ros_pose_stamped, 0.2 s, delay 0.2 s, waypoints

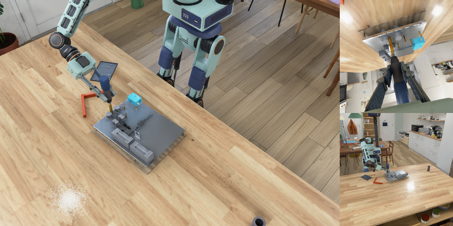R 625 136 923, -9 86 -50, -99 -11 0, 29. Base. Camera 1016 913 1765, -45 -48 -75, -72 69 0
pose: {position: {x: 0.6250, y: 0.1364, z: 0.9228}, orientation: {x: -0.644, y: 0.579, z: 0.372, w: 0.335}}
gripper: {position: 0.0292}
base: {forward: 0.0000, left: 0.0000, turn_left: 0.000}

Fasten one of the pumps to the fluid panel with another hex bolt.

pose: {position: {x: 0.6236, y: 0.1349, z: 0.9228}, orientation: {x: -0.643, y: 0.580, z: 0.372, w: 0.334}}
gripper: {position: 0.0000}
base: {forward: 0.0000, left: -0.0002, turn_left: 0.000}
